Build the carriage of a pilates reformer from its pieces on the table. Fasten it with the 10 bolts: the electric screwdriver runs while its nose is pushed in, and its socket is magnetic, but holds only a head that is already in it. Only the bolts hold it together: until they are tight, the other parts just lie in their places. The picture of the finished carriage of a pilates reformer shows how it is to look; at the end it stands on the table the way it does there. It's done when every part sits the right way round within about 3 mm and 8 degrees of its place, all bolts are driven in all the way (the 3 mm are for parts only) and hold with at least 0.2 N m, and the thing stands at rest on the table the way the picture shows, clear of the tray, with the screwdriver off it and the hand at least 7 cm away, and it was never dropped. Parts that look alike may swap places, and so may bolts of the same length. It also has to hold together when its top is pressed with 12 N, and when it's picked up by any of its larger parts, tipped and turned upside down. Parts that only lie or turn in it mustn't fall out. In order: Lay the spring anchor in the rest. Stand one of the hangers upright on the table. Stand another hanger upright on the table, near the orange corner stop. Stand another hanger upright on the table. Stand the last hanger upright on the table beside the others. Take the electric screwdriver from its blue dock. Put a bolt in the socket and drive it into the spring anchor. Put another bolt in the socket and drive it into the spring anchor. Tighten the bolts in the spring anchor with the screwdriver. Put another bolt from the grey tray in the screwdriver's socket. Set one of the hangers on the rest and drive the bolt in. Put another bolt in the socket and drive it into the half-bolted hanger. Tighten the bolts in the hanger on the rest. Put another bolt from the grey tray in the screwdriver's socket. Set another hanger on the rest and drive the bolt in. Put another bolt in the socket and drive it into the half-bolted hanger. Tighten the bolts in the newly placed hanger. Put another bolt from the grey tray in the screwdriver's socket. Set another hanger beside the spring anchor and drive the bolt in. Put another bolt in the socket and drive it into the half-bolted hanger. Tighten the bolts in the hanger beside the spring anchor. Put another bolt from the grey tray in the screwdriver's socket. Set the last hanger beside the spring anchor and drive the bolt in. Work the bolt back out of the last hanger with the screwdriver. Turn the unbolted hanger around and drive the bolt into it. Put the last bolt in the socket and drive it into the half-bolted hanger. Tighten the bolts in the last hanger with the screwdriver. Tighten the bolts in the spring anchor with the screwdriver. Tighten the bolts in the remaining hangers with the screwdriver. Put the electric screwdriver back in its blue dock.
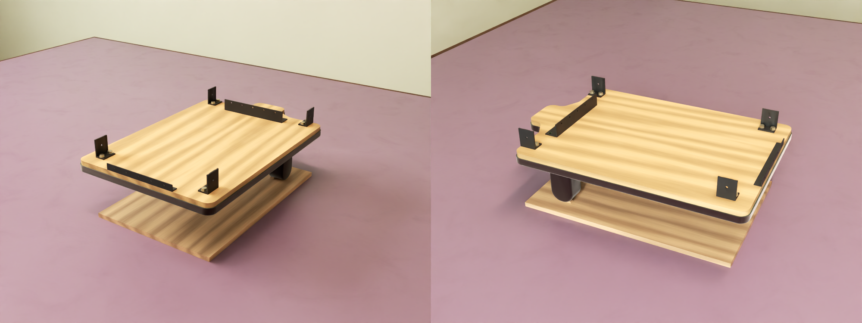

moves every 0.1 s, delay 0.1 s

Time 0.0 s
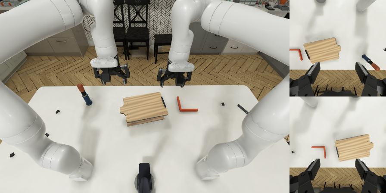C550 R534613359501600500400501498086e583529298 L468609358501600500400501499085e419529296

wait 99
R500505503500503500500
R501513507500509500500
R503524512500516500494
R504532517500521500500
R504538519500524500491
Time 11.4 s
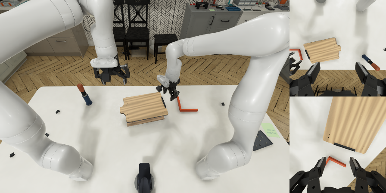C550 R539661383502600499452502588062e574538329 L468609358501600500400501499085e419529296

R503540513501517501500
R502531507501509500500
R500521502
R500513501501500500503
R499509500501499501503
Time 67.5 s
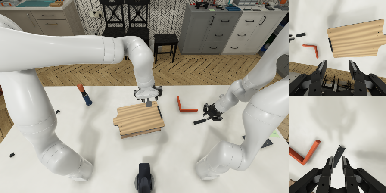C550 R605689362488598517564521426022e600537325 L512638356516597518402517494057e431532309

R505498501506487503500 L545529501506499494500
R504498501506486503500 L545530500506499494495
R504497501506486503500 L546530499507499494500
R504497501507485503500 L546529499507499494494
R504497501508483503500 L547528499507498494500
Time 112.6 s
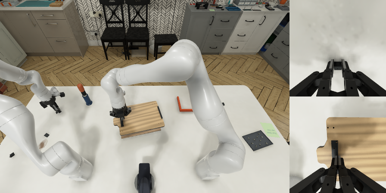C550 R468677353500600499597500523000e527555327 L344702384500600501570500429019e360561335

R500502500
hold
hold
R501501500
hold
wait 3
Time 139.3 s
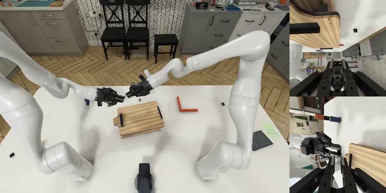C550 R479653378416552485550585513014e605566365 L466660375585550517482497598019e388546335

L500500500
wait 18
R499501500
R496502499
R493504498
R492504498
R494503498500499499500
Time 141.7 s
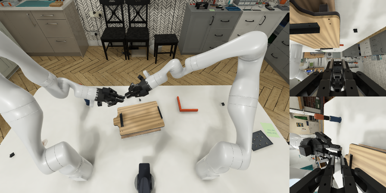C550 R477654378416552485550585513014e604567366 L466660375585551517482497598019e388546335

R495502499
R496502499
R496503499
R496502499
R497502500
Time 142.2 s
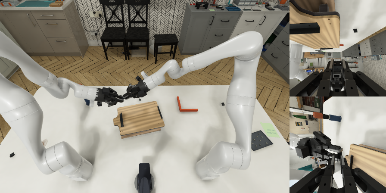C550 R474655377417553484551585514014e601568367 L466660375585551517482497598019e388546335

R498501500
R499501500
hold
hold
R500500500500500500486
hold
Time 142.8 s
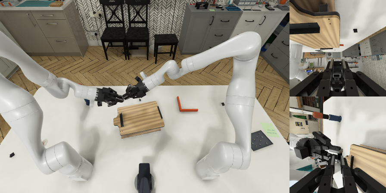C550 R473656377416553484551585514014e600568367 L466660375585551517482497598019e388546335

hold
hold
hold
hold
hold
hold
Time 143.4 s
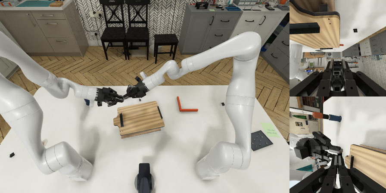C550 R473656377416553484551585514001e600569368 L466660375585550517482497598019e388546335

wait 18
L500500500500500500515
L500500500500500500513
hold
hold
L499499499
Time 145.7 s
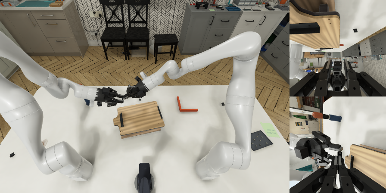C550 R473656377416553484551585514001e600568367 L466660375585550517482497598033e388546335

L492495498
R502499500 L482491496
R509496500 L471491492500501501500
R519494500502498497500 L464494487501503504500
R532498497506493492500 L458501483501506507500
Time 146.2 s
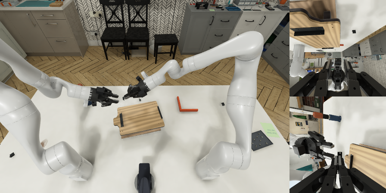C550 R476655377417553484551585514001e601568367 L457657372584552517482497598033e387544330

R543503491508488486500 L454507479502508509500
R549506490510486483500 L452511477502508510500
R551507490511485482500 L451512477502508510500
R551511490511485482500 L451512478502508510500
R551514490510485482500 L450511478502508510500
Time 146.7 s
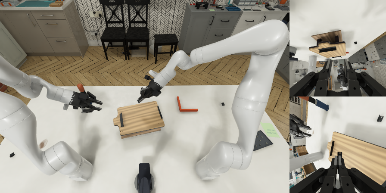C550 R500656373437575480565565540001e599551350 L432661361576564509496490599033e386540321

R551518489510485482500 L450511477501509510500
R550521490510486483500 L450512476501509511500
R548525490510487483500 L451511476502508511500
R547528490510487484500 L452511476502508510500
R546530491510487484500 L451511476502508510500e492500491
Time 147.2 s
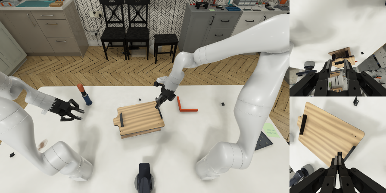C550 R525667368467593483566535566001e593542338 L406667349564577503512487598033e384539315

R545531493510488485500 L451512477501508511500
R543531492510488485500 L451511478502508511500
R541531492509489486500 L452511477502508510500
R534532493508491488500 L451511476502508510500
R525532495506493491500 L451511477501508511500
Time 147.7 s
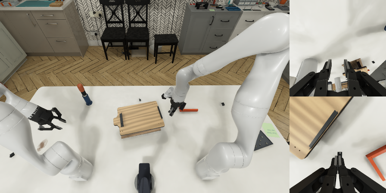C550 R548684364494600494556508582001e586540335 L380672336549587498528486595033e380539311

R513528496504496495500 L451511477501508511500
R504520498 L452510477502508510500
R500512499 L450510477502508511500
R499507500 L451510477502507511500
R499505500 L452511477502507510500
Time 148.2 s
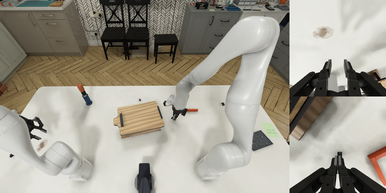C550 R553695363500600499552501585001e577544341 L354678324532595496544489589033e375541308

R499505500 L451511476502508510500
R500504500 L450511478502508511500
R500504500 L449511479502507511500e484506486
L450510479502507510500
R500501500 L451510479503507510500
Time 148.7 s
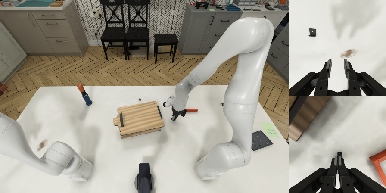C550 R553697363500600499552501585001e576545343 L327684312513599497557495582033e367544303

L454512480503507510500
L461515482502506509500
L477517490501504506500
L492518497
L500511501
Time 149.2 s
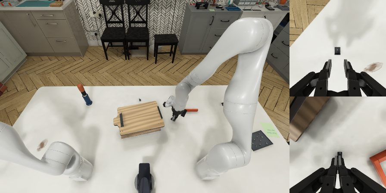C550 R553697363500600499552501585001e576545343 L308691304500600500565500576033e357549296

hold
hold
L500500500
L500500500
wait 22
L500504500
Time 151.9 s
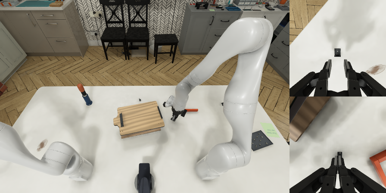C550 R553697363500600499552501585001e576545343 L308693304500600500565500576033e356550296

L500512500
L501518500
L500517500
L500512500500501500500
L500507500
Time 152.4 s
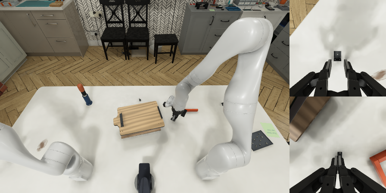C550 R553697363500600499552501585001e576545343 L308700304500600500565500576033e352553297

L500505499
L500504499
L500503500
hold
hold
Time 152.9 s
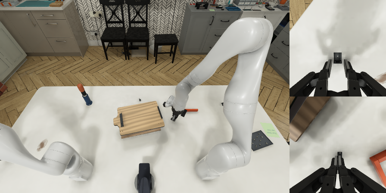C550 R553697363500600499552501585001e576545343 L308702303500600500566500575033e350555297

L500500500500500500467
hold
hold
hold
hold
hold
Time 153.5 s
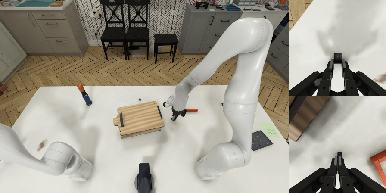C550 R553697363500600499552501585001e576545343 L308702303500600500566500575019e350555297

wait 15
R500500500500500500514
R500500500500500500507
hold
hold
hold
hold
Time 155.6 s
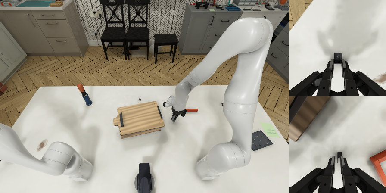C550 R553697363500600499552501585013e576545343 L308702303500600500566500575019e350555297

R500496500 L500497500
R501488500 L500489500
R498479501 L499480500
R492473501499502501500 L500475500
R481471504497506503500 L506474502502503499500
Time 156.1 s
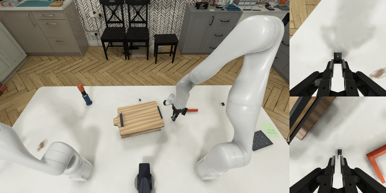C550 R552691363500600499553501585013e578543339 L308696303500600500566500575019e353552297

R467472507495511506500 L515473507505508499500
R457473509495514508500 L524477512508513498500
R452473510494515509500 L530485516511517497500
R451472510494515509500 L533492516512518496500
R451473510494514509500 L534495516512518496500
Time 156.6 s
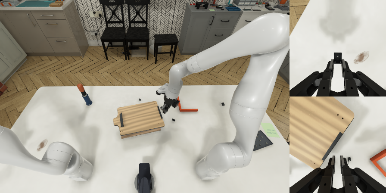C550 R533676367487599493569514571013e582540334 L319685309504599512580490559019e363544288

R452474509495514509500 L534495517513519497500
R452474509495515509500 L536495518513520497500
R453473510494515510500 L538494518514521496500
R454473511494515510500 L540494520515522496500
R453472511495514509500 L543494520516523495500
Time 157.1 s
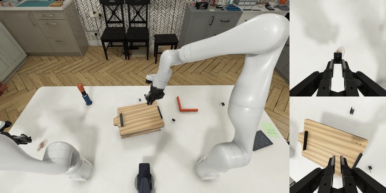C550 R508661372469595490582532548013e579540335 L338682319517594530594475522019e366543275

R452471512495514509500e493504506 L546493521516525495500
R453473512495514509500 L548492521517526495500
R456475511495514509500 L551491522517526495500
R462483507496511507504 L552491522516524495500
R475499504498507504500 L552491522515523496500
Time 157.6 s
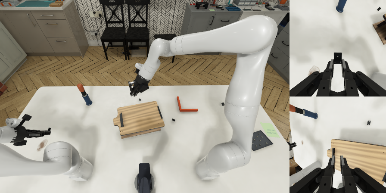C550 R486648377454588491585547525013e574542338 L361678329539582542592470475019e362548264

R485510500 L550491522514522496500
R493509499500501501497 L551491522513521496500
R497505499 L551492523512519496500
R498504499 L550492524511517497500
R498503499 L549491523510516497500
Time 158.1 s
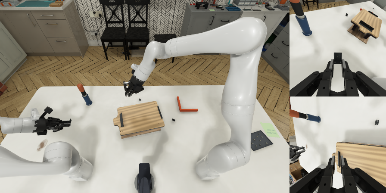C550 R478650378450586492585550518014e571544340 L391673343562567540569476432019e352555263

L548491522510515498500
R500501500 L548491522509513498500
L548492522508511498500
L549492523507510498500
L551492523506509498500
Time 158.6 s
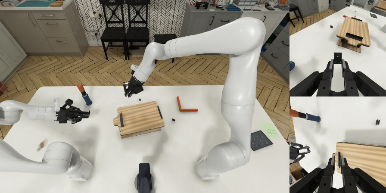C550 R477651378450586492585550518014e570544340 L417668355574559532548487413019e341563276

L550492523506509498500
L549492521506509498500
L548491522506508498500
L549491524506508499500
L548492525506508499500
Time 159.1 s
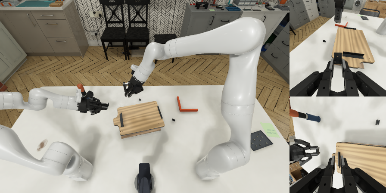C550 R477651378450587492585550518014e570544340 L444664367581553524532495405019e335571301

L546493523506508498500
L539494520505507498500
L529497514503505499500
L518500509502502500500
L509501504
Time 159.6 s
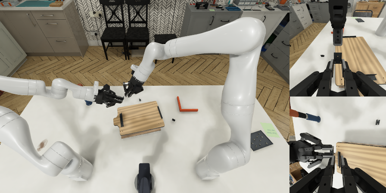C550 R477651378450587492585550518014e570544340 L465661376585550518519502402019e340577327

L504501502
L503502501
hold
L501501500
hold
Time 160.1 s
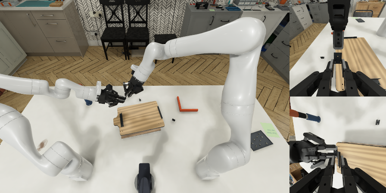C550 R477651378450586492585550518014e570544340 L467661377585550518519503402019e341579330

hold
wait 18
R498502500
R496506499500499500500
R495508499
R495506499
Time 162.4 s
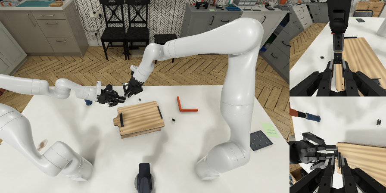C550 R476653378450586492584550519014e570545341 L467662377585550518519503402019e341579331

R496505499500500499500
R497505499
R498504500
R498504500
hold
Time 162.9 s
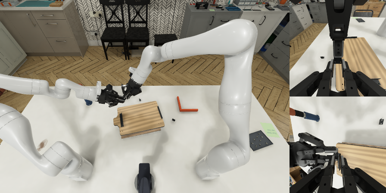C550 R475655377451587492585549519014e567546343 L467662377585550518519503402019e341579331

R499501500
R499500500500500500486
hold
hold
hold
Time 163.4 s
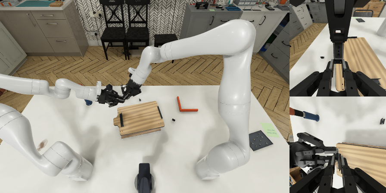C550 R474656377451587492585549519006e567547343 L467662377585550518519503402019e341579330

hold
hold
R500499500
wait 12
L500500500500500500514
L500500500500500500513
